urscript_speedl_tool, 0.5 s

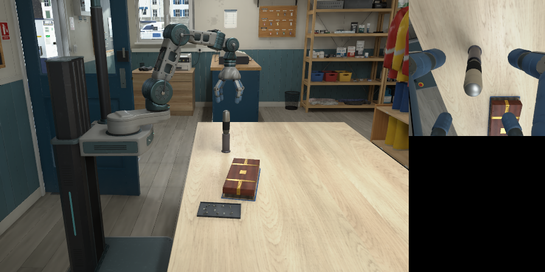R 120 345 1737, -2 100 -9, 54 -6 -84, 110, tips 0 -64 157, 64 0 158, 0 65 158, -64 0 158. Base. Camera 1374, 0 30 95, 100 1 0

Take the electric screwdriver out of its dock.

speedl(in_tool([-0.036, 0.024, 0.026, 0.00, 0.00, 0.00]), a=5)
rq_move(79)
set_thumb([0.000, 0.000, 0.000])
set_index([0.000, 0.000, 0.000])
set_middle([0.000, 0.000, 0.000])
set_ring([0.000, 0.000, 0.000])
set_base([0.000, 0.000, 0.000])
